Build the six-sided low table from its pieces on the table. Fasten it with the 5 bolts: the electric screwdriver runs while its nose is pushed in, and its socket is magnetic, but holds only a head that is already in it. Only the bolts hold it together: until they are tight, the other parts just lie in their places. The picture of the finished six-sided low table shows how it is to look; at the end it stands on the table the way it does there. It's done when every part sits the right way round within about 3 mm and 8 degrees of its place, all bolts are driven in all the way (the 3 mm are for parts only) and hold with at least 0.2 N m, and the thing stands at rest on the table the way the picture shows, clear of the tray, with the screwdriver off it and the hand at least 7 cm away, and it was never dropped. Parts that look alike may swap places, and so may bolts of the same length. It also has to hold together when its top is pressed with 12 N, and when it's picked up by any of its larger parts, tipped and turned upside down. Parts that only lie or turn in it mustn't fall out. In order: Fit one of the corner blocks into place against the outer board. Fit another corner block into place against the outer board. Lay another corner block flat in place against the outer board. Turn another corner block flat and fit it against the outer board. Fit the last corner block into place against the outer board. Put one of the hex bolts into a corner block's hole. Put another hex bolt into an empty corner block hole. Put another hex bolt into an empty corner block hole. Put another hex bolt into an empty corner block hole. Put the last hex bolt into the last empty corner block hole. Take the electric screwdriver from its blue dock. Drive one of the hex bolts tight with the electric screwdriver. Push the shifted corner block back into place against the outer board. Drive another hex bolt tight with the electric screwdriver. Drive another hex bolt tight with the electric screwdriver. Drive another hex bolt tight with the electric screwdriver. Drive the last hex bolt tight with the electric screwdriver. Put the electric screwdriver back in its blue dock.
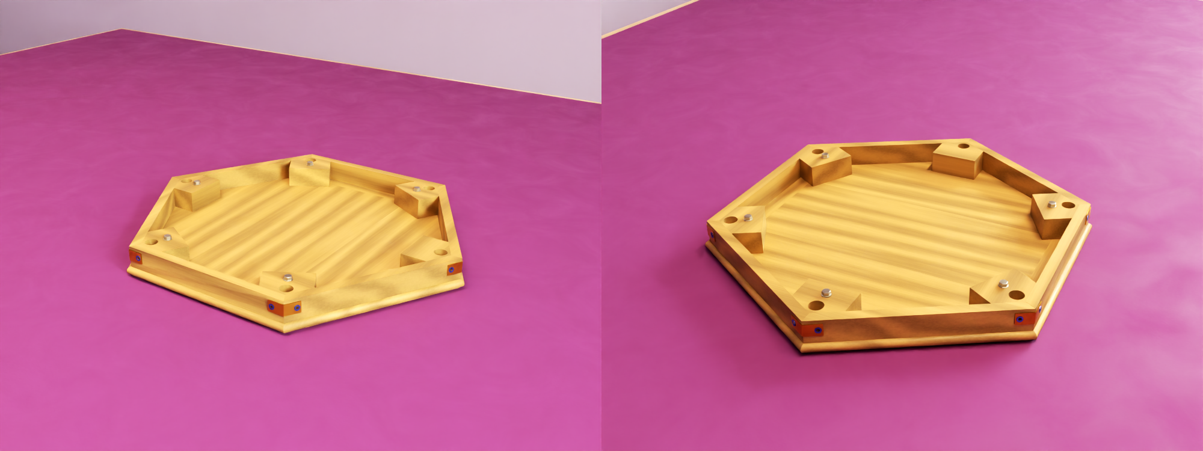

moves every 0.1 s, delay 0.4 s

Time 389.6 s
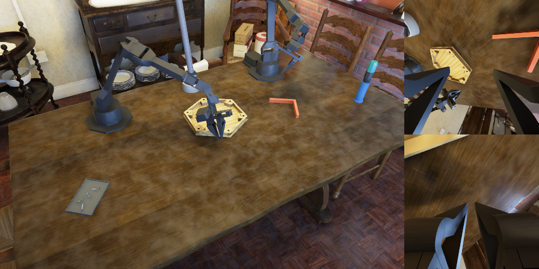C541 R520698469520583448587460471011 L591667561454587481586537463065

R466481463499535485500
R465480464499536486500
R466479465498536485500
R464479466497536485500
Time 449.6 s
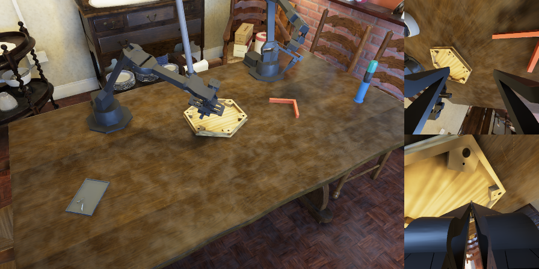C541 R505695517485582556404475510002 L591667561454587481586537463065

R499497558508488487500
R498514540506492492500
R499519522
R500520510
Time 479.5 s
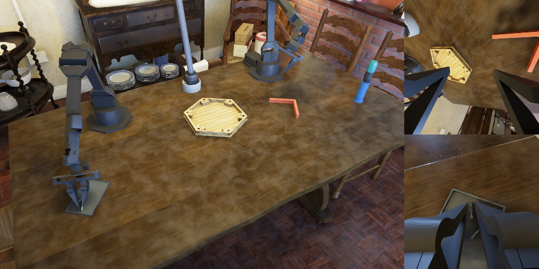C541 R402710399515579440405495470011 L591667561454587481586537463065

hold
hold
hold
R499498498
hold
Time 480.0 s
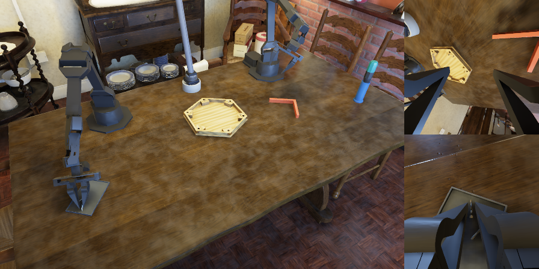C541 R402711399515579440405495470003 L591667561454587481586537463065

hold
hold
hold
hold
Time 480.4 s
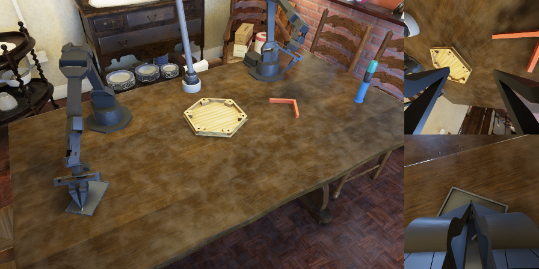C541 R402711399514579440405495470002 L591667561454587481586537463065

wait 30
R499496498
R501484495497500500500
R503471493496500499500
R509462495497500498500
R518455497498501495500
R536457501500502490500
R554466507504504485500
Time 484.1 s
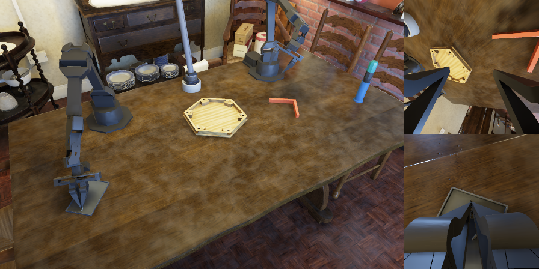C541 R402711400514579441404495471002 L591667561454587481586537463065

R567478513508505482500
R572486518511505481500
R571488522513505481500
R568489525515505481500
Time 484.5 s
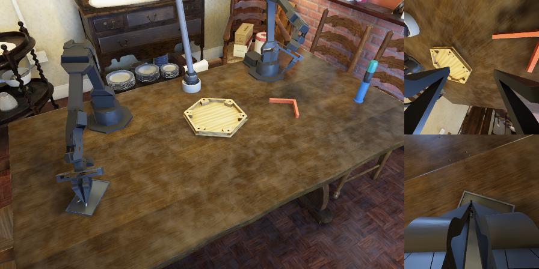C541 R410705402519581445403506475002 L591667561454587481586537463065

R567489528516506482500
R567489531517506483500
R568489535518506485500
R568489540519505486500
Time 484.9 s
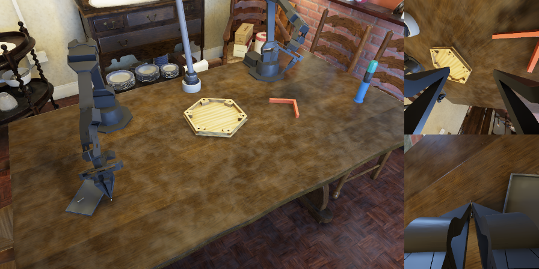C541 R431706410532584457405528485002 L591667561454587481586537463065

R567489543520505487500
R564488545521505488500
R561487546522505490500
R558486548522505492500
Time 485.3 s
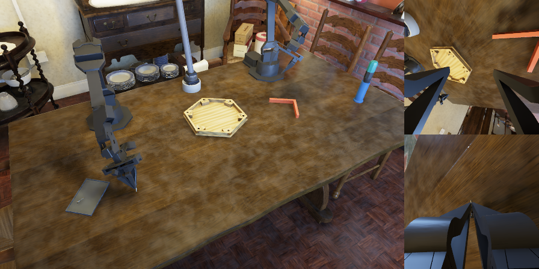C541 R450706421543586472411545500002 L591667561454587481586537463065

R556486552523505493500
R553486556524505494500
R549485558524505496500
R545484558524504497500
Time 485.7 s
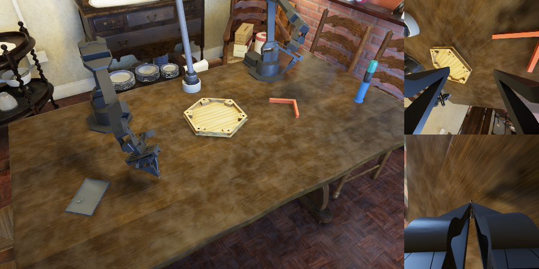C541 R468704435551585490417552518002 L591667561454587481586537463065

R541484560524504499500
R539483562524503500500
R537482565525503502500
R535480568525503503500
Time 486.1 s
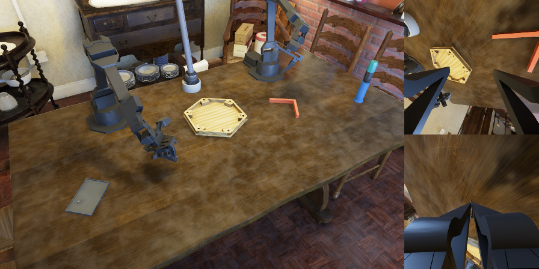C541 R482702453554583510420547538002 L591667561454587481586537463065

R531480569525502505500
R527481570524502506500
R523481569523501507500
R520485565521501508500
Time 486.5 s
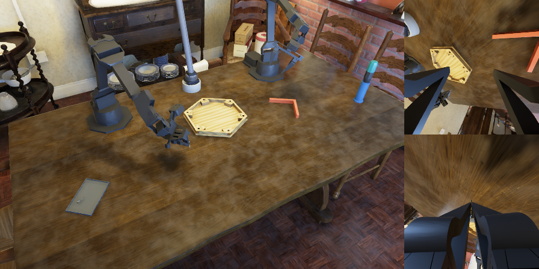C541 R492699473553580530422532553002 L591667561454587481586537463065

R514496552516500506500
R509510536510499504500
R504517520
R500519511
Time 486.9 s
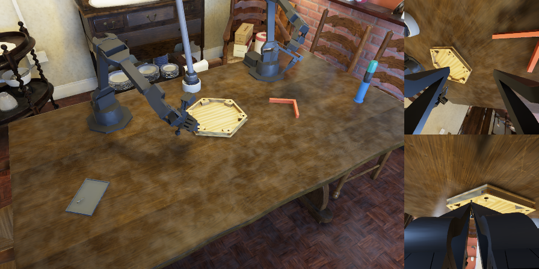C541 R499696494547574548421510561002 L591667561454587481586537463065

R500513505
hold
hold
hold
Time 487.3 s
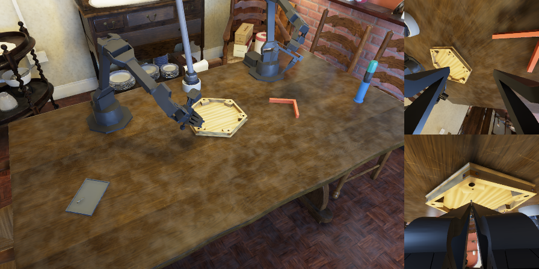C541 R500700503543571555420502561002 L591667561454587481586537463065

hold
hold
hold
hold
hold
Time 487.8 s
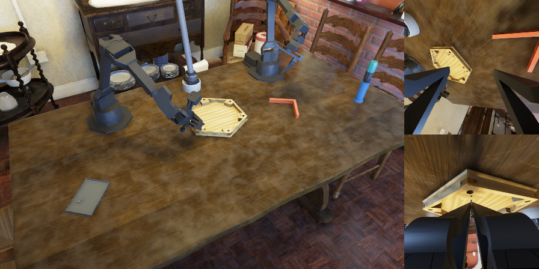C541 R500702503543571555421501561002 L591667561454587481586537463065

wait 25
R501499501
R501502501
R501504501
R501506501
R501505501
hold
hold
hold
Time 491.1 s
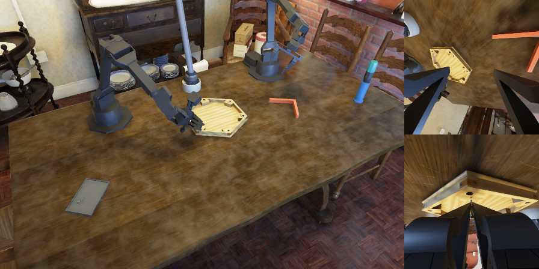C541 R500703503543571555420501561002 L591667561454587481586537463065

hold
hold
hold
hold
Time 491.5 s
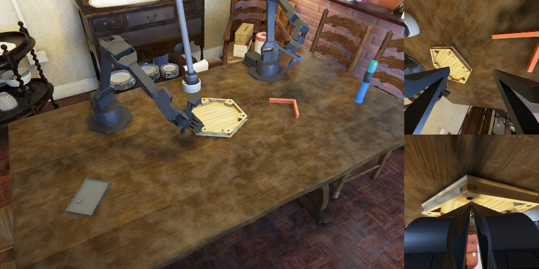C541 R500704503543571555421501561002 L591667561454587481586537463065

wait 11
R501499500
R501501501
hold
R501501501
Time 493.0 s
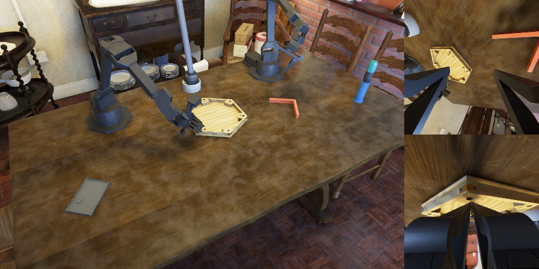C541 R500704503543571555421501561002 L591667561454587481586537463065

R501500501500501500514
R501500501500500500509
hold
hold
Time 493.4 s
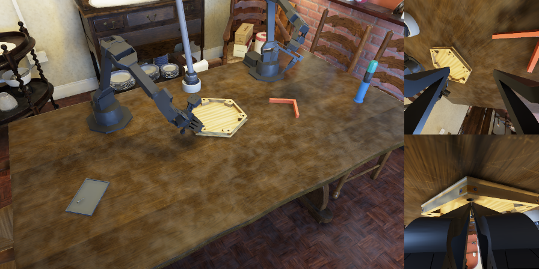C541 R500705503543571555421501561002 L591667561454587481586537463065

hold
hold
hold
hold
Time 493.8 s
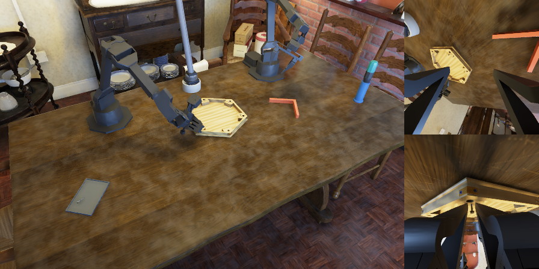C541 R500705503543571555421501561011 L591667561454587481586537463065

R501498501500500499500
hold
hold
hold
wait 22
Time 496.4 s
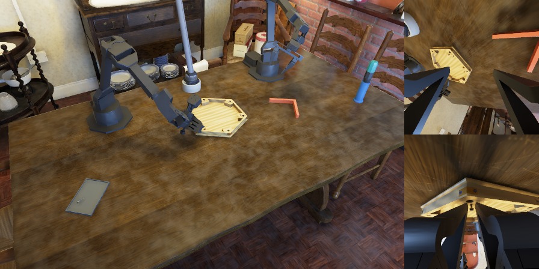C541 R500705503543571555421501561011 L591667561454587481586537463065

hold
hold
hold
hold
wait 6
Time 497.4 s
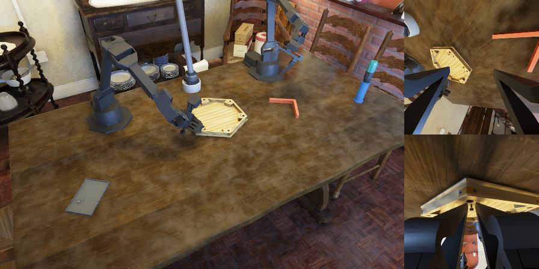C541 R500705503543571555421501561011 L591667561454587481586537463065

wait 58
R500497499
R500488497499500499500
R499476493498500497500
R497461487497500496500
R497447482495499495500
R497448472492493491500
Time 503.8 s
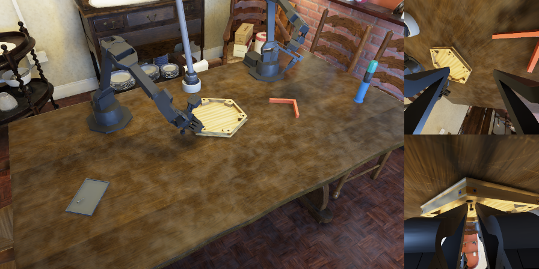C541 R500705503543571556421500561011 L591667561454587481586537463065

R497462462488484486500
R495475454485477481500
R494483450483474479500
R491490448483474480500
